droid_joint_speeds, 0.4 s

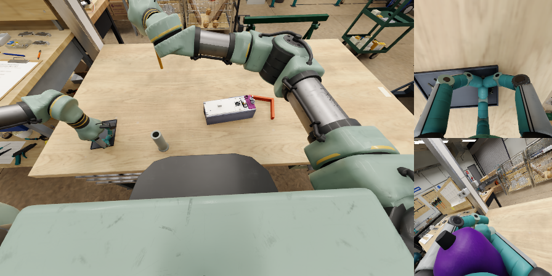R joints 88 3 -81 91 22 -68 -109, 657 189 396, 87 50 0, 23 -40 -89, 12, tips 0 3 136, -14 -8 57, 19 -12 85. L joints 98 71 -126 106 -116 74 -132, 406 437 1, 0 0 -100, -84 -54 0, 0, tips 0 8 131, 7 -4 131, -7 -4 132. Torso joints 302. Base. Camera 92 -1 559, 49 -3 -87, -5 -100 0

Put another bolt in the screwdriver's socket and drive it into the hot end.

[0.00, 0.00, 0.00, 0.01, 0.00, -0.01, 0.00, 1.00, 0.000, 0.000, 0.000, 0.001, -0.001, 0.002, 0.000, 0.000, 0.000, 0.13, 0.04, 0.02, 0.06, 0.01, 0.14, -0.05, 1.00, 0.000, 0.000, 0.000, 0.000, 0.000, 0.000, 0.001, 0.001, -0.002, 0.000, 0.000, 0.000, 0.000]
